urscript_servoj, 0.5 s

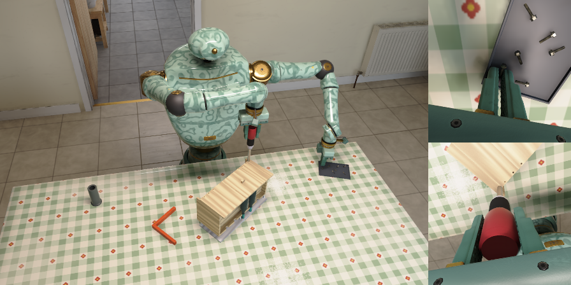R joints 116 -10 -86 80 -113 116 52, 385 129 327, 0 0 -100, 1 -100 0, 36. L joints 64 94 -95 103 -113 59 72, 302 541 16, 0 0 -100, 97 -24 0, 5. Torso joints 295. Base. Camera 1487 -243 1318, -73 14 -67, 18 98 1
servoj([2.0249, -0.1799, -1.4923, 1.3936, -1.9645, 2.0268, 0.9107]) # right
rq_move(172) # right
servoj([1.1235, 1.6455, -1.6614, 1.7941, -1.9803, 1.0334, 1.2482]) # left
rq_move(243) # left
set_torso([0.295])
set_base([0.000, 0.000, 0.0000])

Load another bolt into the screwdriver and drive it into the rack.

servoj([2.0233, -0.1755, -1.4880, 1.3959, -1.9619, 2.0234, 0.9112]) # right
rq_move(255) # right
servoj([1.1273, 1.6538, -1.6534, 1.8023, -1.9814, 1.0469, 1.2331]) # left
rq_move(254) # left
set_base([0.000, 0.000, 0.0001])
